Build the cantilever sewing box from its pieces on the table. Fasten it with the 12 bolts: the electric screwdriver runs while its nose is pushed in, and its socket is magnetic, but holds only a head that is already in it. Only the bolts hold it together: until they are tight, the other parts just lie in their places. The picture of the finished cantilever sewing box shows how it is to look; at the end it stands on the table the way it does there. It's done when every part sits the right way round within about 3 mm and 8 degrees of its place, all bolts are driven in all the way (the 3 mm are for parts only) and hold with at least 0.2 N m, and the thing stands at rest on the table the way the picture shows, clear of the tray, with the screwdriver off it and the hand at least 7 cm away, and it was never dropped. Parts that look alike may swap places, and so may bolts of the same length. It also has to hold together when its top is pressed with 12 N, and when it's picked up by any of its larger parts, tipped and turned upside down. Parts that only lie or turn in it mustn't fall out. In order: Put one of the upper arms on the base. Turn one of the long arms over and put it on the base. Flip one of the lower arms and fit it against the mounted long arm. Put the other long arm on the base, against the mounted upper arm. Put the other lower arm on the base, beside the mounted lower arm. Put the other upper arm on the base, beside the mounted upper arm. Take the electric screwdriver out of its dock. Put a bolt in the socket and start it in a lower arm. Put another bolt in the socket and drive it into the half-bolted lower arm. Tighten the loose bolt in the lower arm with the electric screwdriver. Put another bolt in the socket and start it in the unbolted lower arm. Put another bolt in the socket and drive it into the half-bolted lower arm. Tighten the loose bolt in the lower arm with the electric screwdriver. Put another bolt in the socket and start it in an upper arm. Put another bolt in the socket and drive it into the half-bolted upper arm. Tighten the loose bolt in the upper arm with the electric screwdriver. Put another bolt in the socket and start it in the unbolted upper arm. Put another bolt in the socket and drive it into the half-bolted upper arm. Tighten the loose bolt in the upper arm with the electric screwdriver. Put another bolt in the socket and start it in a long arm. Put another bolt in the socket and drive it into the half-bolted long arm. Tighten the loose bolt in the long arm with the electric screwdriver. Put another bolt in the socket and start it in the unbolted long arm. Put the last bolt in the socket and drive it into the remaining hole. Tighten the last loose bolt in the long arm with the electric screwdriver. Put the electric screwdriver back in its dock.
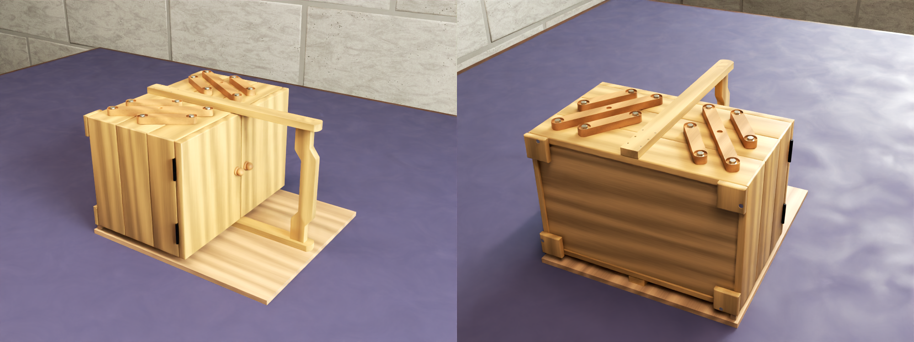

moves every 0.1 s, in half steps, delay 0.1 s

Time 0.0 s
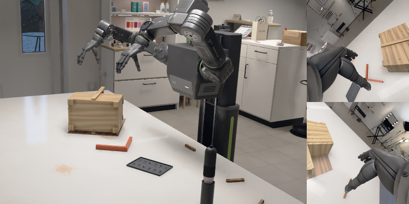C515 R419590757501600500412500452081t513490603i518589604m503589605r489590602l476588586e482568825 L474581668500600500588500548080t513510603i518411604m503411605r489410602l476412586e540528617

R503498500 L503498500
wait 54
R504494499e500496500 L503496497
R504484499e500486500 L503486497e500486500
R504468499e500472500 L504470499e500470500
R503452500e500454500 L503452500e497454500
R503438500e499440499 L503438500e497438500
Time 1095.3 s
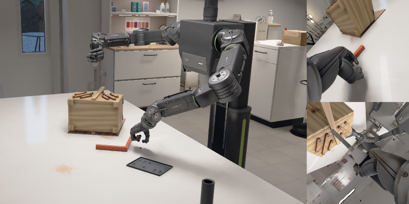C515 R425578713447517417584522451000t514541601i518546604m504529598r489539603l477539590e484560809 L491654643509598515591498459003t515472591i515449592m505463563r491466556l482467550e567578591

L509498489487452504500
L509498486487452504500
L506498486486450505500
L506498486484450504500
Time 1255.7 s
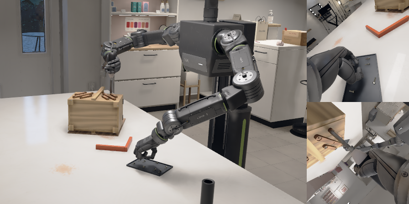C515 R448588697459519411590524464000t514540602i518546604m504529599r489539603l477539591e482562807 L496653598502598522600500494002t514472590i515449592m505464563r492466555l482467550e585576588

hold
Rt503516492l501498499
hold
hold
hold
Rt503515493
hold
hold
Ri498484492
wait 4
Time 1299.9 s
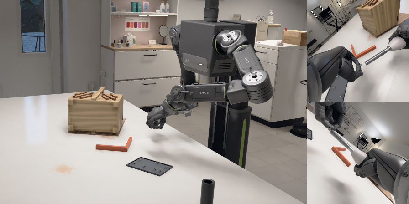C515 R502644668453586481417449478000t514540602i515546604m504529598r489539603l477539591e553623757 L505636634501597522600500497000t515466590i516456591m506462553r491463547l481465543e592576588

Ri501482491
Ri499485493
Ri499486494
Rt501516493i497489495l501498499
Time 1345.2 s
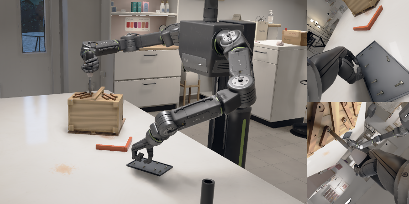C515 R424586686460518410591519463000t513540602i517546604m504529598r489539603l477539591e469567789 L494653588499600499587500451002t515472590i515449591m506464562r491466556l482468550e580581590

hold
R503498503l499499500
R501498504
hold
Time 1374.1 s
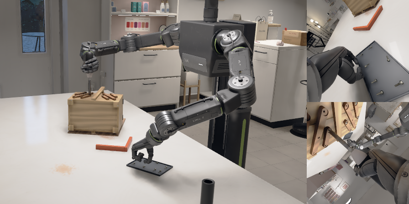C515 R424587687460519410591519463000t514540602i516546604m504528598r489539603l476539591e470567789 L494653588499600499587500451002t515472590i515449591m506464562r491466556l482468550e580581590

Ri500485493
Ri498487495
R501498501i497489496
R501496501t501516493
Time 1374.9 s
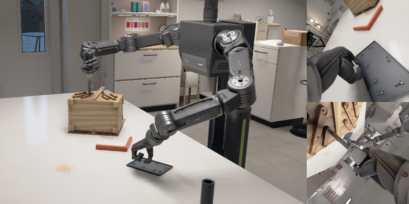C515 R424587687460519410591519463000t514540602i518546604m504528598r489539603l477539590e470567789 L494653588499600499587500451002t515472590i515449591m506464562r491466556l482468550e580581590

hold
R504500502
hold
R503502500
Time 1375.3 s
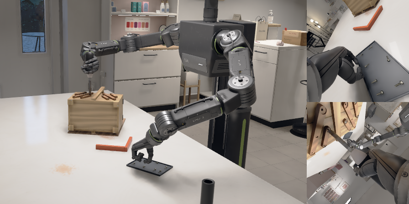C515 R424587686460518410591519463000t514540602i518546604m504528598r489539603l477539590e470567789 L494653588499600499587500451002t515472590i515449591m506464562r491466556l482468550e580581590

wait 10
Rl501499500
hold
hold
R501498501
R501496501
R501494501
R501492501l502498499
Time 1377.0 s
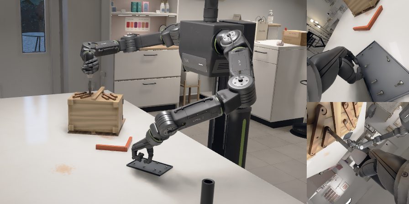C515 R424587686460519410591519463000t514540602i518546604m504528598r489539603l477539591e470567789 L494653588499600499587500451002t515472590i515449591m506464562r491466556l482468550e580581590

hold
R504496502
R504500502
hold
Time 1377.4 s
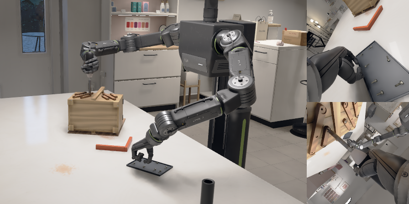C515 R424587686460518410591519463000t514540602i518546604m504528598r489539603l477539590e470567789 L494653588499600499587500451002t515472590i515449591m506464562r491466556l482468550e580581590

R501502501
hold
hold
hold
hold
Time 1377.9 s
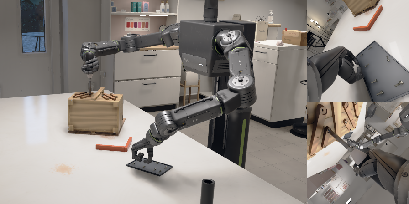C515 R424587686460519410591519463000t514540602i518546604m504528598r489539603l477539590e470567789 L494653588499600499587500451002t515472590i515449591m506464562r491466556l482468550e580581590

hold
hold
R503500503
hold
Rt502517492l501499500
hold
hold
Rl502498499
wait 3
R501498501
R503496500t502516493
R501494501i498485493
hold
hold
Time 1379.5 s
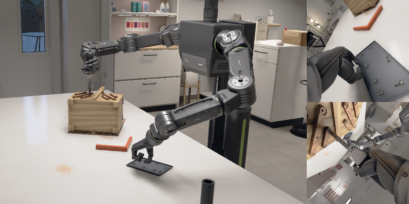C515 R424587687460519410591519463000t515539602i522544603m504528598r489539603l478539591e470567789 L494653588499600499587500451002t515472590i515449591m506464562r491466556l482468550e580581590

Ri494488495
R501500501t500517492i494489495m500500499l501498499
Ri495487494
R503500500i498485493
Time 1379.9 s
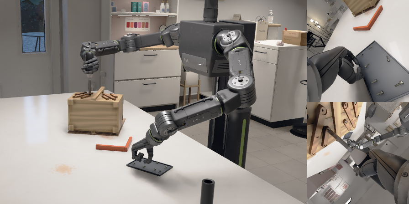C515 R424587687460519410591519463000t514540601i519546604m504528597r489539603l478539590e470567789 L494653588499600499587500451002t515472590i515449591m506464562r491466556l482468550e580581590

R503502500t502516493
R503502500l502499500
Rt503517492l501500500
Rm500500501
Rt503518491
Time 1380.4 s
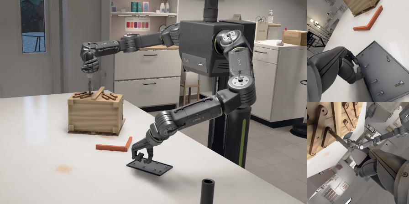C515 R424588687460519410591519463000t513540602i514547604m504529598r489539603l477539590e470567789 L494653588499600499587500451002t515472590i515449591m506464562r491466556l482468550e580581590

hold
Rl501499500
Rt503517492i502484492
Rm500499499
hold
Ri498486494
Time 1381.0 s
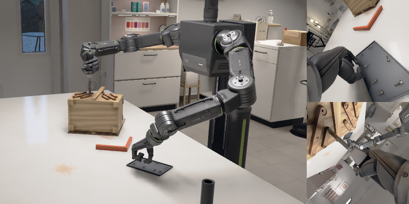C515 R424587686460519410591519463000t514540601i520545603m504528598r489539603l476539591e470567789 L494653588499600499587500451002t515472590i515449591m506464562r491466556l482468550e580581590

Ri497487495l502498499
Ri497487494
Rt502516493i497485493
Ri496486493
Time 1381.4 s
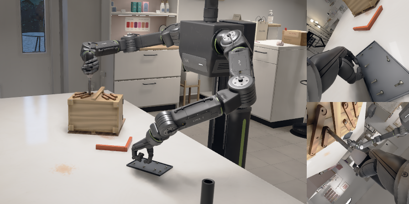C515 R424587687460519410591519463000t514540601i517546604m504528598r489539603l477539591e470567789 L494653588499600499587500451002t515472590i515449591m506464562r491466556l482468550e580581590

R503498500i499485493
R503496500t503517492
Rm500500501
R501496499
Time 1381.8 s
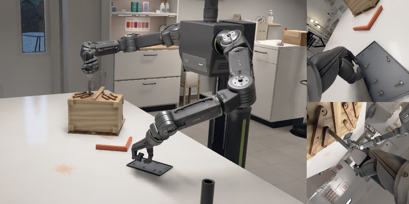C515 R424587687460519410591520463000t514540601i518546604m504528598r489539603l477539591e470567789 L494653588499600499587500451002t515472590i515449591m506464562r491466556l482468550e580581590

hold
R501498499m500499499
hold
R503500500
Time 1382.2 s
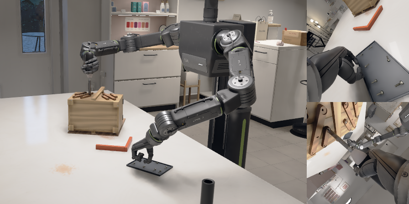C515 R424587686460519410591519463000t514540601i518546604m504528598r489539603l477539591e470567789 L494653588499600499587500451002t515472590i515449591m506464562r491466556l482468550e580581590

R503500500
hold
hold
R501500501
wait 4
Rt502516493l502498499
hold
hold
Rl502499500
hold
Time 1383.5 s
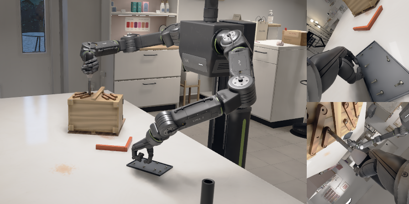C515 R424587686460519410591519463000t514540602i518546604m504528598r489539603l477539591e469567789 L494653588499600499587500451002t515472590i515449591m506464562r491466556l482468550e580581590

hold
Rl502498499
hold
R503498503
R503494503t503517492
hold
R503494503
hold
R504496502
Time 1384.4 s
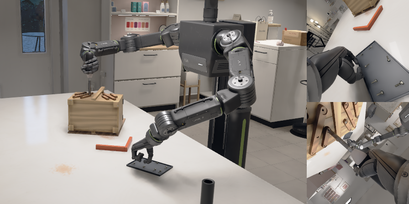C515 R424587687460519410591519463000t514540601i518546604m504528598r489539603l478539591e470567789 L494653588499600499587500451002t515472590i515449591m506464562r491466556l482468550e580581590

R504498502
R503500500
R501502501
hold
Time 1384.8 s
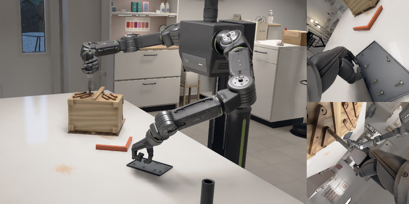C515 R424587687460518410591519463000t514540601i518546604m504528598r489539603l478539591e470567789 L494653588499600499587500451002t515472590i515449591m506464562r491466556l482468550e580581590

Ri498484493
hold
Rl501499499
R503500500i499484492
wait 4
Rl500500501
hold
Rl501499500
hold
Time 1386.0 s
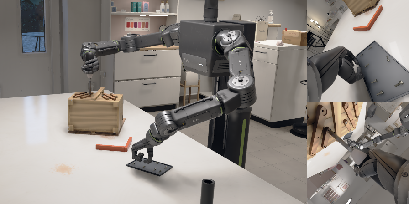C515 R424588687460519410591519463000t514540602i517546604m504528598r489539603l476539591e470567789 L494653588499600499587500451002t515472590i515449591m506464562r491466556l482468550e580581590

Rm501500500
R501496501l502498499
R501494501
R500492500
Rm499500500
R503496500
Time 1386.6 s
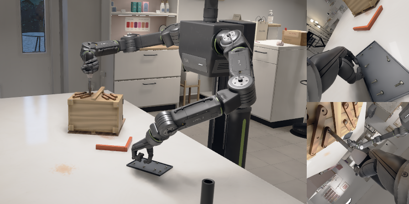C515 R424587686460519410591519463000t514540601i517546604m505528598r489539603l477539591e470567789 L494653588499600499587500451002t515472590i515449591m506464562r491466556l482468550e580581590

hold
R503500500
R503500500
R503502500
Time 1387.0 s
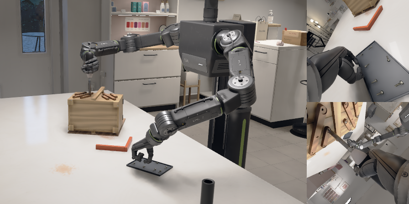C515 R424587686460518410591519463000t514540602i517546604m504529598r489539603l477539591e470567789 L494653588499600499587500451002t515472590i515449591m506464562r491466556l482468550e580581590

hold
hold
hold
hold
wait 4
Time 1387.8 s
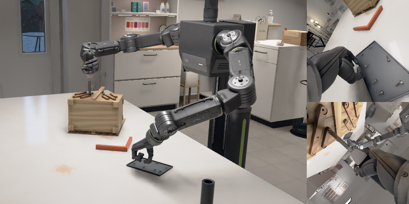C515 R424588686460519410591519463000t514539602i517546604m504529598r489539603l477539591e470568789 L494653588499600499587500451002t515472590i515449591m506464562r491466556l482468550e580581590

hold
hold
hold
hold
hold
hold
hold
R501496501
Rt502516493
R501498501
Rl501499500
hold
Rt503517492
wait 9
R504500502l502498499
R504502502t502516493
R504504502
R501506501
R501508501
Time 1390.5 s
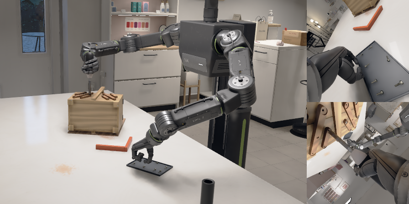C515 R424588686460519410591519463000t513539602i517546604m504529598r489539603l477539591e470568789 L494653588499600499587500451002t515472590i515449591m506464562r491466556l482468550e580581590

Rt503517492i500485493
hold
hold
R503504500t503518492
